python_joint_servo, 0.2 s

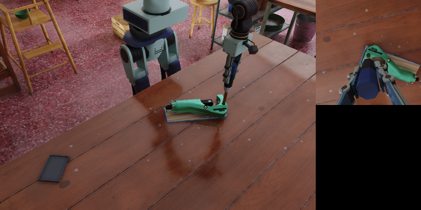R joints 13 39 9 94 -8 47 -2, 556 -61 214, 0 0 -100, 3 -100 0, 31. Torso joints 438. Base. Camera 1040 -878 880, -55 49 -68, 66 75 0
arm.servo_j([0.228, 0.688, 0.154, 1.648, -0.132, 0.818, -0.043])
arm.gripper.move(0.031)
torso.move(0.438)
base.move(0.000, 0.000, 0.000)

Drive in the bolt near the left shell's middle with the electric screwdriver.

arm.servo_j([0.229, 0.684, 0.153, 1.659, -0.134, 0.806, -0.043])
arm.gripper.move(0.000)
